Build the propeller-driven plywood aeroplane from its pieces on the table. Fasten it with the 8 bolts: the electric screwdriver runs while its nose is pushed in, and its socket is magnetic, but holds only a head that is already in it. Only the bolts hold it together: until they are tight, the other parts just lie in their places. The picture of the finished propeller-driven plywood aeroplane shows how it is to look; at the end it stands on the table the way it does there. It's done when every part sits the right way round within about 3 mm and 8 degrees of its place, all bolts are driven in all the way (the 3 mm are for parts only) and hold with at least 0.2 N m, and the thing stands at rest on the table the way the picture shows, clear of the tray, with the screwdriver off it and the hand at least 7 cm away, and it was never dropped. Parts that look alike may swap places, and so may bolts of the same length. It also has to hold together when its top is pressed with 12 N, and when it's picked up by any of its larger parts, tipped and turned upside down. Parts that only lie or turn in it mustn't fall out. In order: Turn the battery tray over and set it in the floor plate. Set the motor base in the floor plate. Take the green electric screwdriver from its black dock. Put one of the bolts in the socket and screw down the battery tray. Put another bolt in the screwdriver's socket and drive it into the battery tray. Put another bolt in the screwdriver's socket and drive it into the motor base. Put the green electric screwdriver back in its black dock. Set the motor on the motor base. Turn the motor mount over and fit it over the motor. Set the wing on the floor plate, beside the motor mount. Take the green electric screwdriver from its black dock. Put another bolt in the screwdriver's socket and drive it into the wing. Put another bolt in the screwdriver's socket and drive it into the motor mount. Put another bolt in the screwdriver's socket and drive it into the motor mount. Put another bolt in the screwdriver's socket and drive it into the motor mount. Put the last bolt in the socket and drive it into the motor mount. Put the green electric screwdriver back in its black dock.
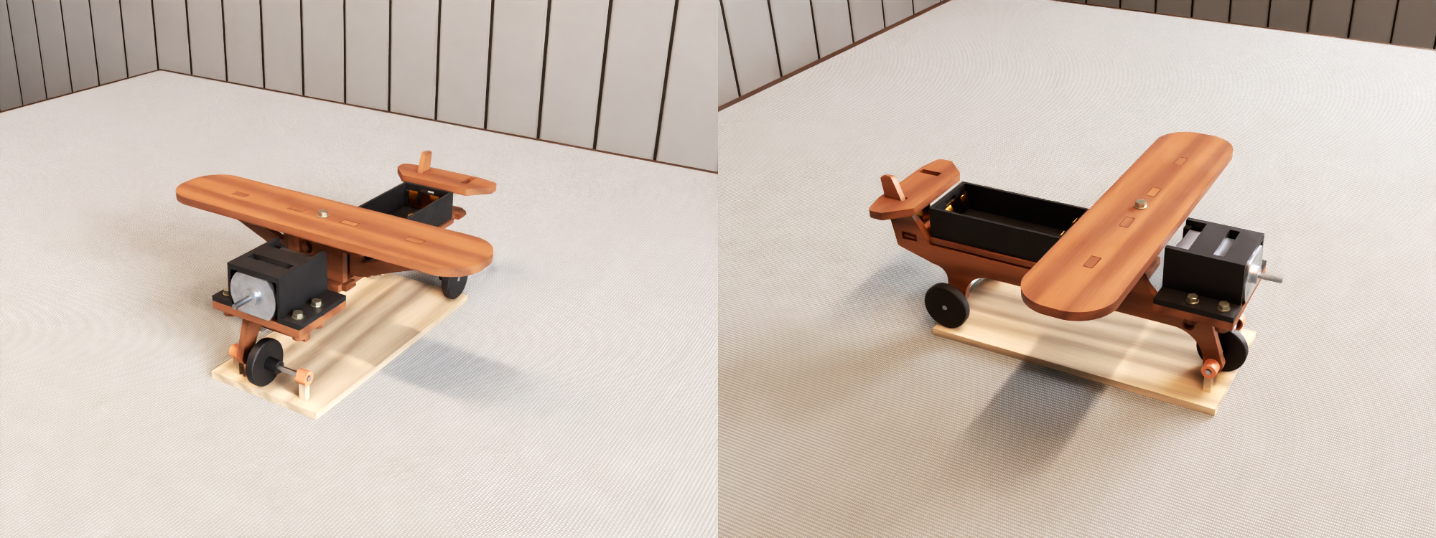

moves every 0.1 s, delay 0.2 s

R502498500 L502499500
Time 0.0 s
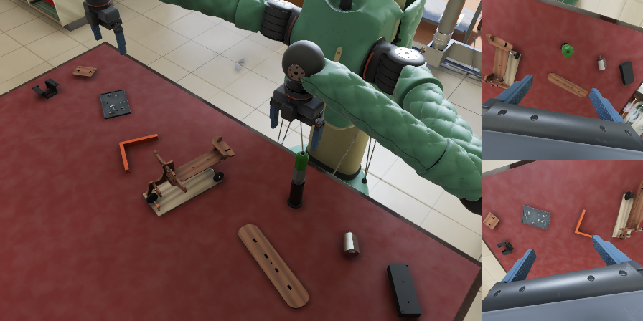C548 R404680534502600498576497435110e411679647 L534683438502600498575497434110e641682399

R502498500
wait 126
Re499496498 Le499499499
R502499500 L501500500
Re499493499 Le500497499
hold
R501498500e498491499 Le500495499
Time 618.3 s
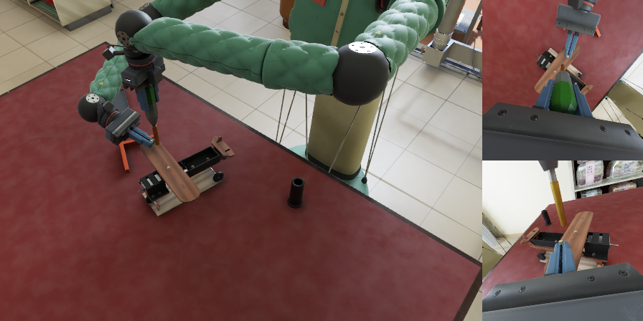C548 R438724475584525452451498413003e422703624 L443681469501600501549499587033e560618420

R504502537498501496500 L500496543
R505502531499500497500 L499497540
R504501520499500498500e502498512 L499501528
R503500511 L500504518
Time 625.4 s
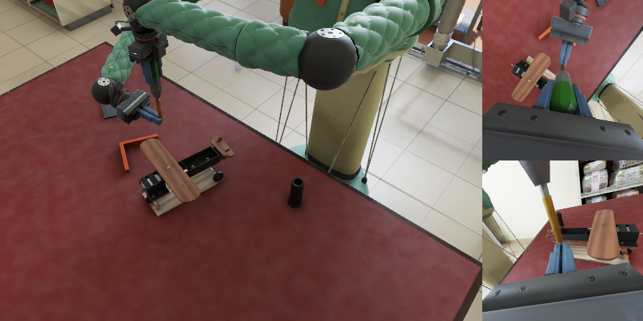C548 R442723497585517450450499414003e424700646 L442684497501600501549499587033e547617429

R502498502
R500498501 L501498500500499500500
R500497500 L501498500500483500500
L502498500500462500500
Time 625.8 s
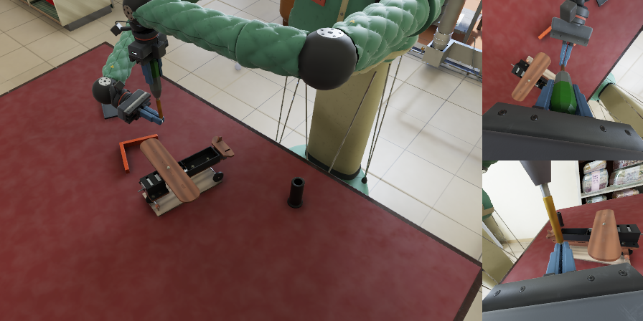C548 R442723497585517450450498414003e424700647 L442684497501600501549498587033e547617429

L502498501500452500500
R501496500 L502498500499450500500
L501497500499450499500
R501497500 L502496500500451499500e494493507
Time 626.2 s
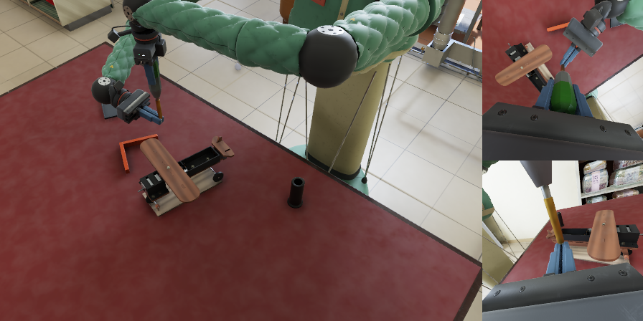C548 R442723497585517450450498414003e424700647 L442684498500600502504498600033e547615429

L502497500499472500500
L502497500499499500500
L502497500499510499500
L502498500500511500500
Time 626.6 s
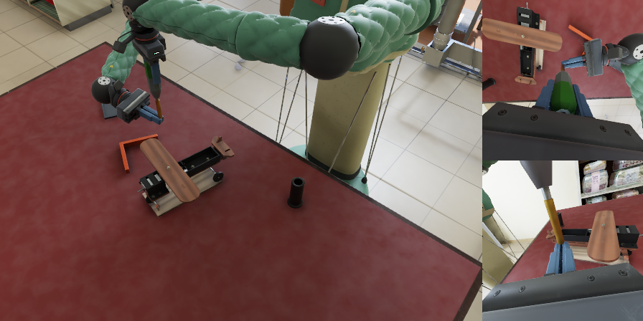C548 R442723497585517450450499414003e424700646 L442684498499600501445498584033e547611431

L502498500500507500500
hold
hold
hold
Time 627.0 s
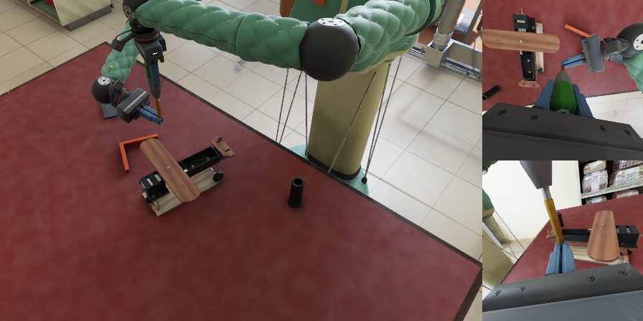C548 R442723497585517450450499414003e424700646 L442684498499600502457498590033e547612430

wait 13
R502498500500500500514
R502498500500500500509
hold
R501498501
R500499501
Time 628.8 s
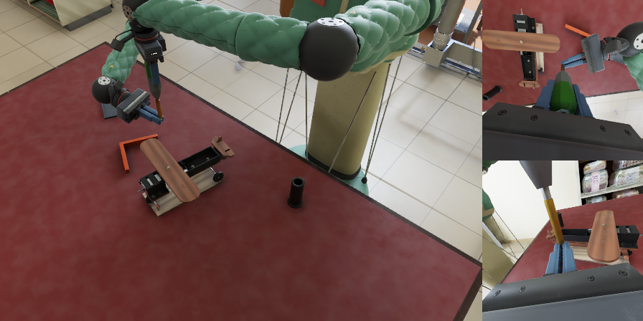C548 R442723497585517450450499414012e424700646 L442684498499600501457498590033e547612430

R498498502 L502497500500501500500
R494497504 L501497498500502500500
R488496508 L500497492500505500500
R484496510 L498497484500509500500
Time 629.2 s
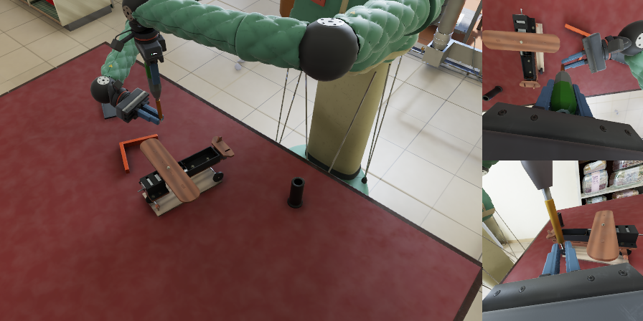C548 R441722498585517450450499414012e424700647 L442684498499600501458499591033e547612431

R483495510 L495498474500515500500
R485495509 L493500466500520500500
R490496507 L492502461500523501500
R496497504 L492502460500524501500
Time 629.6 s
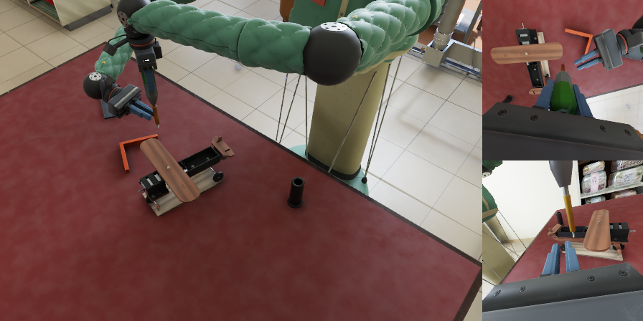C548 R433721502585517450450499414012e424698649 L439684487500600502479499598033e549615428

R499498502 L492503461500524500500
L492503462499524500500
L491503461499524501500
L491503463500523501500
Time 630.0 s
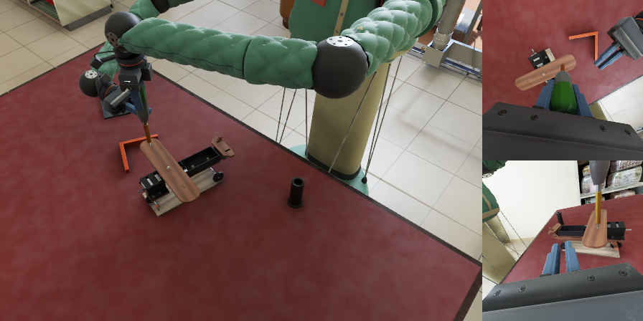C548 R431721503585517450450499414012e424697650 L435686471501600502511498599033e552619425

R502498500 L493506468500521500500
L495509477500516500500
L497513484500510500500
L498515490500505501500
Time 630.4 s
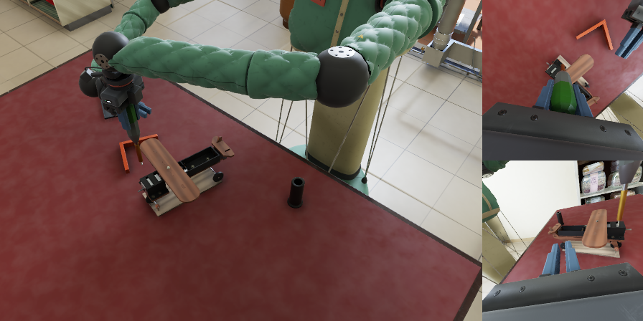C548 R431721503585517450450499414012e424697650 L431690456501600501543498590033e553623424

L500515497
L502513500e491510506
Re499502492 L502508500
L502503500e491508505
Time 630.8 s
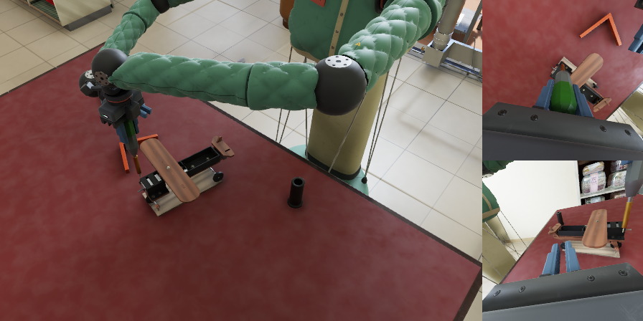C548 R431721503585517450450499414012e424697650 L430698452501600501549498587033e553628423

L502499500
hold
hold
hold
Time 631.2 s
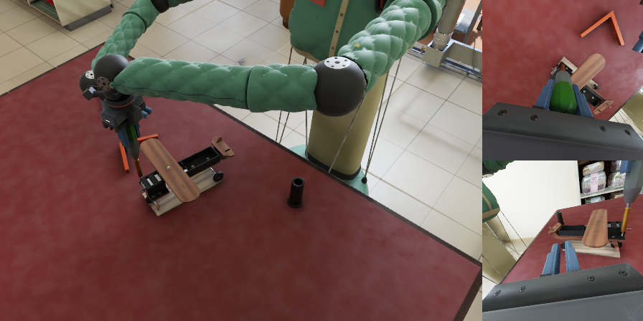C548 R431721503585517450450499414012e423697650 L430700452501600501549498587033e553629423

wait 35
L502499500
L503501499
L503501499
L503501500
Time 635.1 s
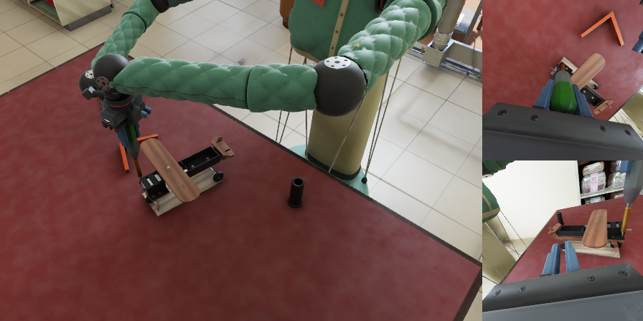C548 R431721503585517450450499414012e423697650 L430701452501600501549498587033e553629423

L502501500
hold
L501499500
hold
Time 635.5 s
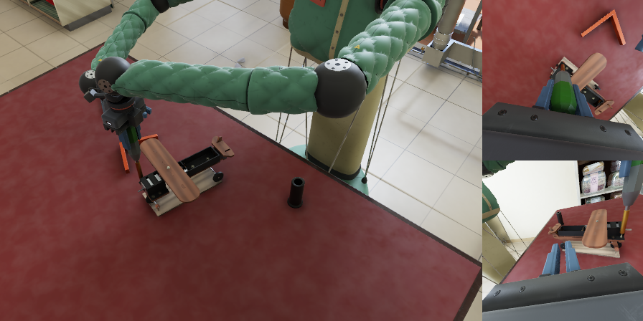C548 R431721503585517450450499414012e423697650 L430702451501600501549498587033e553630423

L502499500
L502499500
L502499500
hold
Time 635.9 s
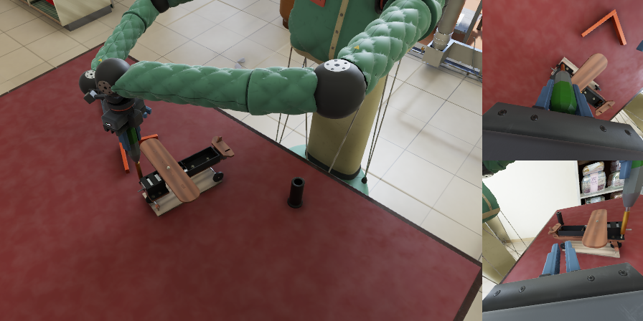C548 R431721503585517450450499414012e423697650 L430703451501600501549498587033e553630423

L502500500
hold
hold
L502499500499500499500
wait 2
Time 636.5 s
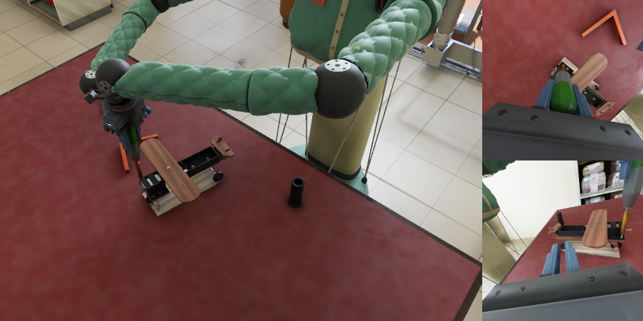C548 R431721503585517450450499414012e423697650 L430703451501600501549499587033e553630423

hold
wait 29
L502498501
hold
L503498500
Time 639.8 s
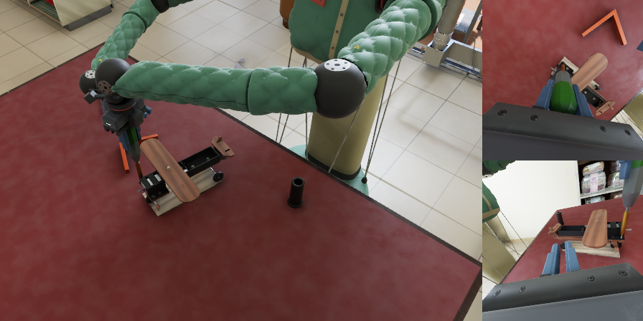C548 R431721503585517450450499414012e423697650 L430703451501600501549499587033e553630423

L504498499
L504498498
hold
L502497500
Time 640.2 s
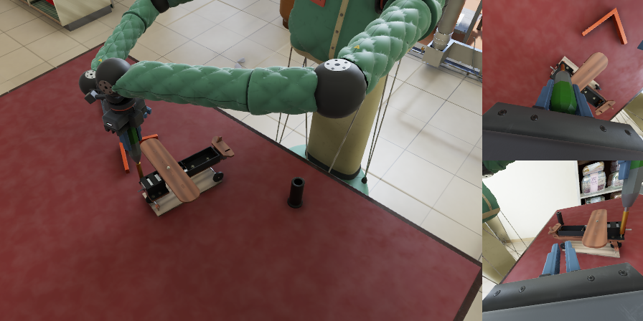C548 R431721503585517450450499414012e423697650 L431703451501600501549499587033e553630423

L501498501
L500498501
hold
L501498500
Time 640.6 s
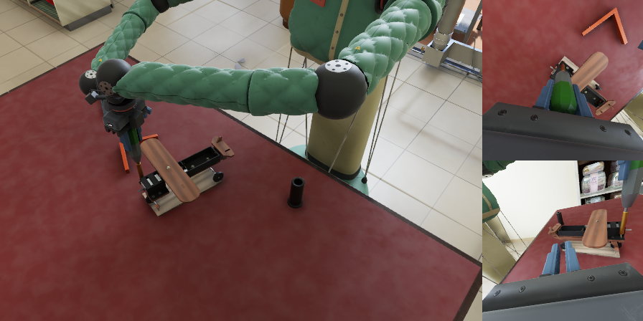C548 R431721503585517450450499414012e423697650 L431703451501600501549499587033e553630423

L501498500
hold
hold
hold
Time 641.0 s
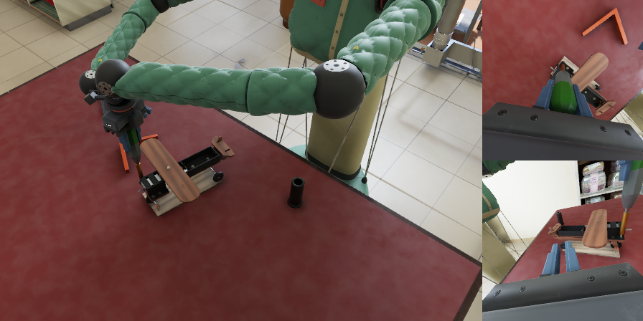C548 R431721503585517450450499414012e423697650 L430704451502600501549498587033e553630423

hold
hold
hold
hold
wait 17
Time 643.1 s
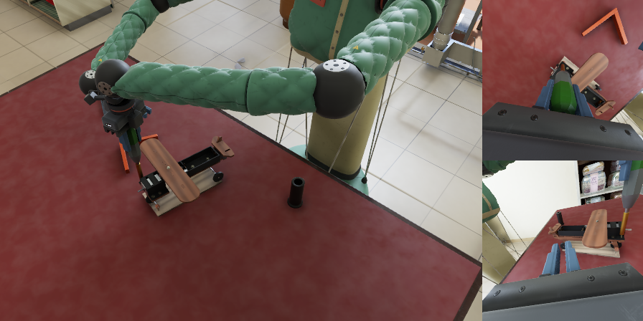C548 R431721503585517450450499414012e423697650 L430704451502600501549499587033e553630423

hold
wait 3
R502499498
R503499493500500501500 L502499500
R505500485501499502497 L502500500
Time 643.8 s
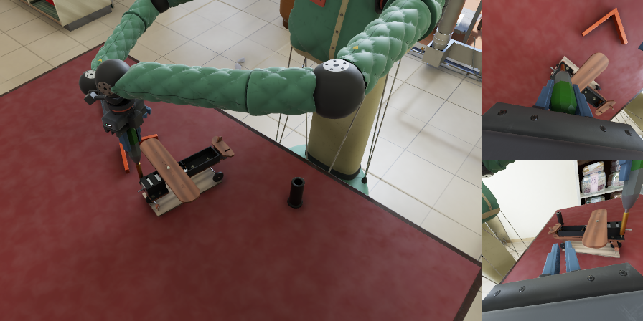C548 R431721503585517450450499414012e423697650 L430704451502600501549499587033e553630423

R507502473502499503505 L502501500
R509503463502499505490 L501502500
R511503457503499506500 L501502500
R512502454503499506500e496506448 L501500500
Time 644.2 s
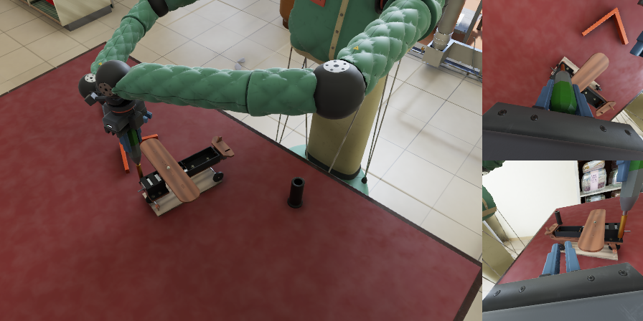C548 R433722496585519451451499413008e423699643 L430704451501600501549499587033e553631423

R512502451503498506500 L502502500
R510503455503498506500 L502503500
R509506464503499505500 L501503499
R506507477502500503500 L501502500
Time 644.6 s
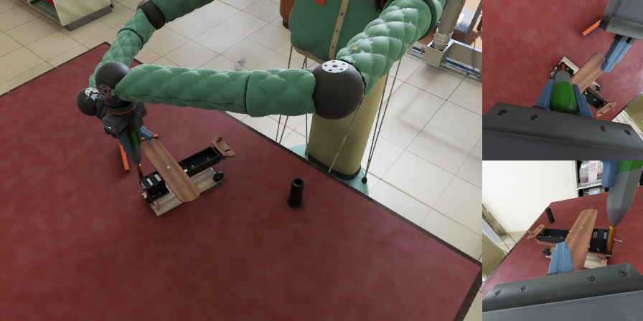C548 R437724476584528455453498412000e421701623 L430705451502600501549498587033e552631423

R503506488501500502500
R502506496
R501504499
R501503500
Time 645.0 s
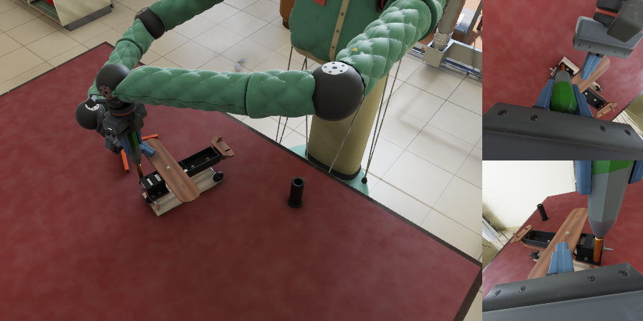C548 R439727465584534457455499411000e421703612 L430706451502600501549498587033e552631424

R501502500
L502502500
R501499500 L501502500
hold
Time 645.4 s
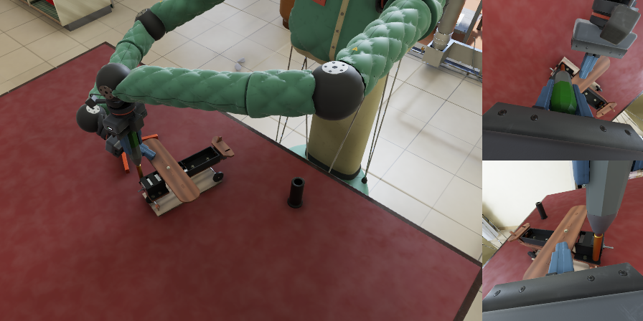C548 R439729464584534457455499411000e421703611 L430706451502600501549498587033e552631423

L501502499
hold
hold
L502501500
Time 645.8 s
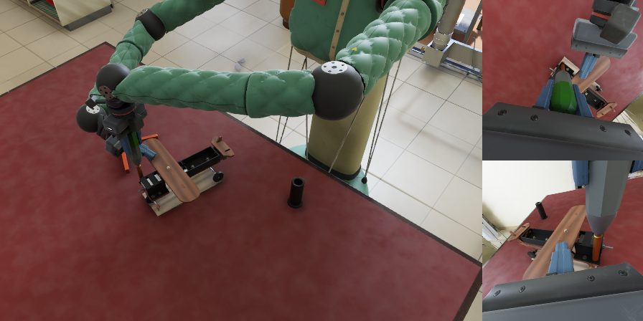C548 R439729464584534457455499411000e422704611 L430706451502600501549498587033e552631424

hold
L501502500
hold
hold
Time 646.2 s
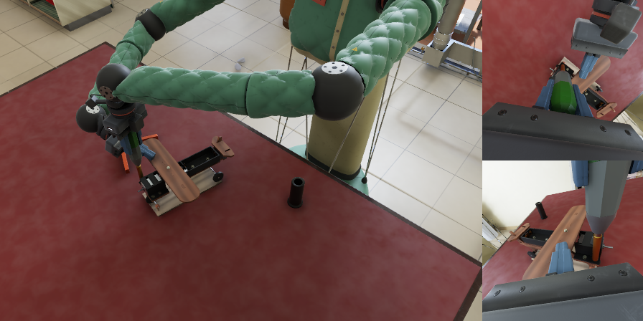C548 R439729464584534457455499411000e422704611 L430707451502600501549499587033e552632424

L502501499
hold
hold
L501502500
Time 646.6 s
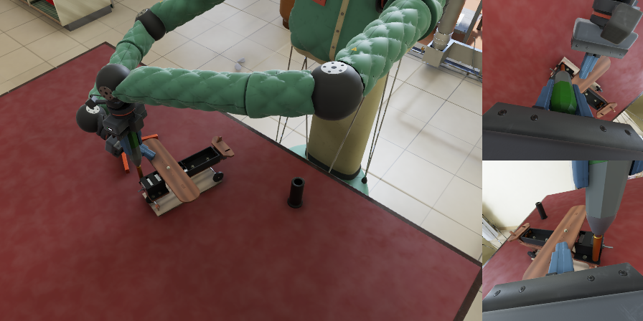C548 R439729464584534457455499411000e422704611 L430707451502600501549498587033e552632424

hold
L501501501
L502501500
L502502500
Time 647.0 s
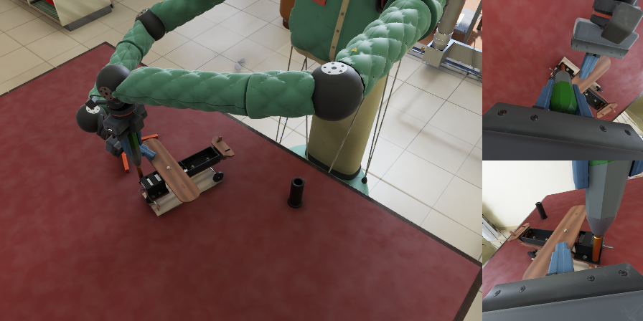C548 R439729464584534457455499411000e422704611 L430707451502600501549498587033e552632424

hold
L502502500
hold
hold
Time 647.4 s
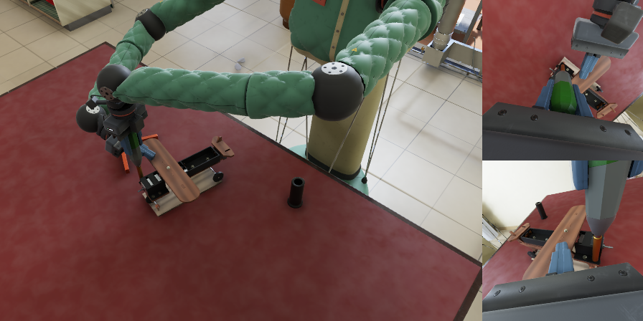C548 R439729464584534457455499411000e422704611 L430707451502600501549499587033e552632424

hold
hold
hold
L502502500
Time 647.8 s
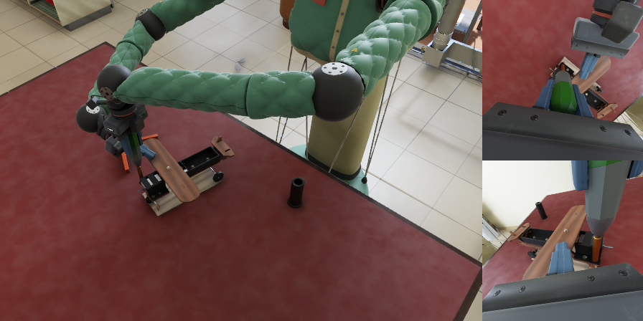C548 R439729464584534457455499411000e422704611 L430707451501600501549499587033e552632423

hold
L502502501
L501502501
hold
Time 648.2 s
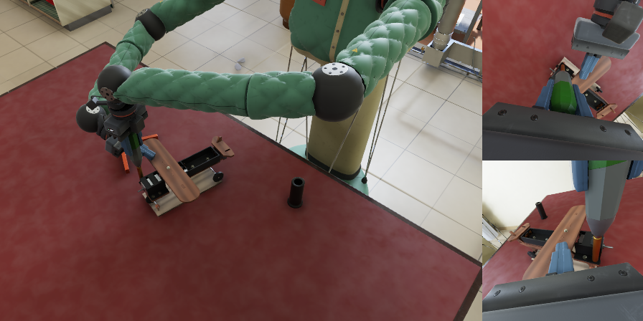C548 R439729464584534457455499411000e422704611 L430708451501600501548499588033e552632423

hold
L502502500
hold
hold
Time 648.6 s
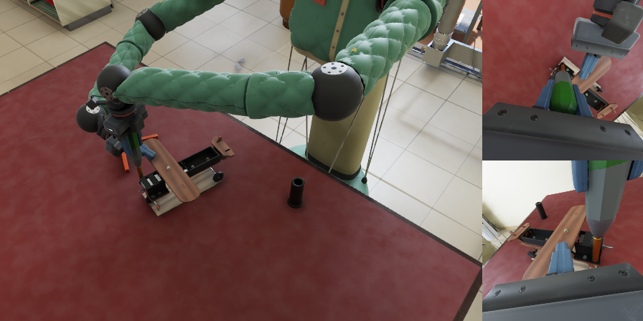C548 R439729464584534457455499411000e422704611 L430708451502600500549499587033e552632424

hold
hold
hold
hold
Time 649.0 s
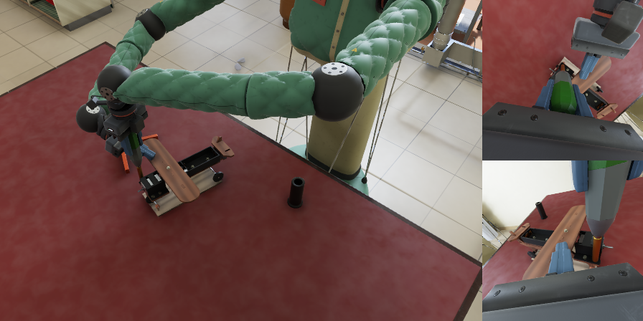C548 R439729464584534457455499411000e422704611 L430708451501600501549499587033e552632424

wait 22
R502500500 L502500500
L502498500
L501497500
L501495500
L502492501
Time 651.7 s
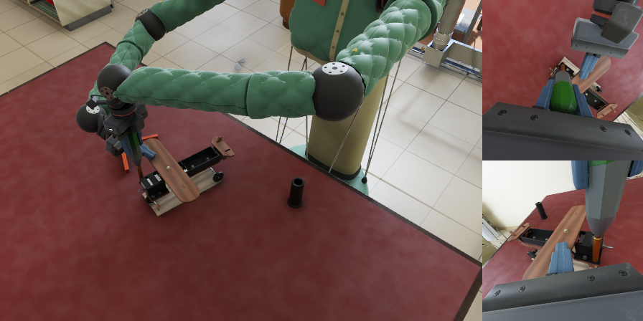C548 R439729464584534457455499411000e422704611 L430707451501600501549499587033e552632423

L503488501
R502500501 L505481500
L510475500
L515472499
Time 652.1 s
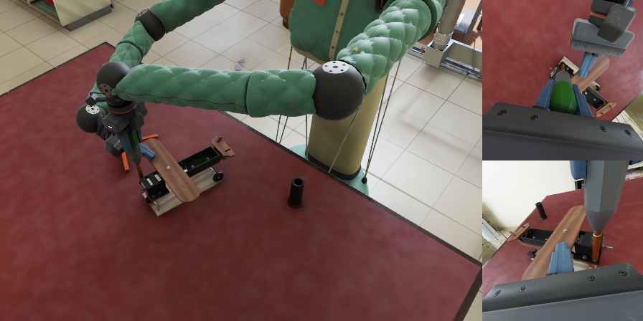C548 R439729464584534457455499411000e422704611 L431704451501600501549499587033e553631423

L521471498
L527473499
L535482500
L542491499501499500500
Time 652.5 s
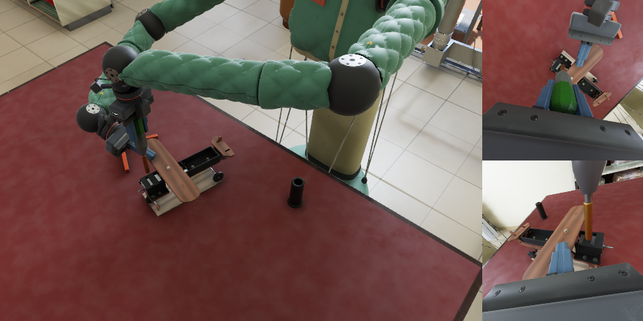C548 R439729464584534457455499411000e422704611 L438693451501600500549499587033e558625420

L544497497
L544499497
L544499497
L544498498500499499500
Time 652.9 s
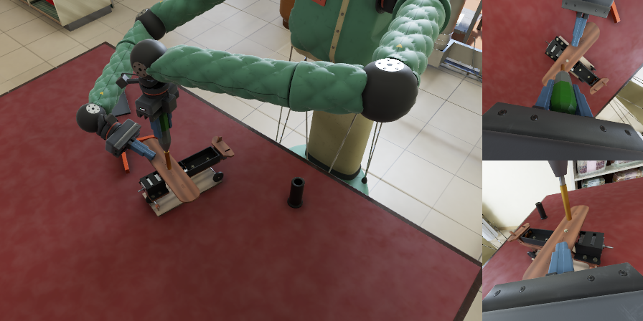C548 R439729464584534457454499411000e422704611 L455690450501600501548499588033e573622412

R502498500 L544497499
R501496500 L543498500e531500489
R501493500 L544499499500499500500
R500491501 L544498499
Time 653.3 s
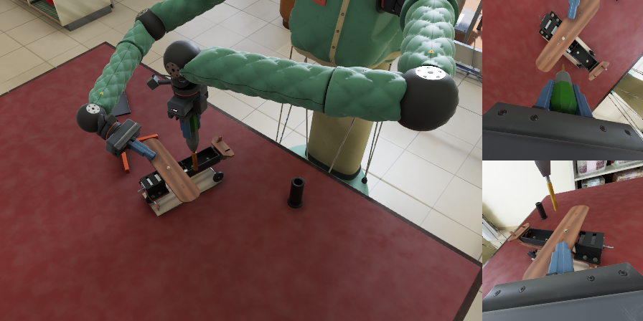C548 R439729464584534457454499411000e422704611 L474690450501600501548499588033e588621406

R499491501 L545499498
R498490502 L544499497
R495490504 L543500497
R492489505 L544501498500499500500e536503495
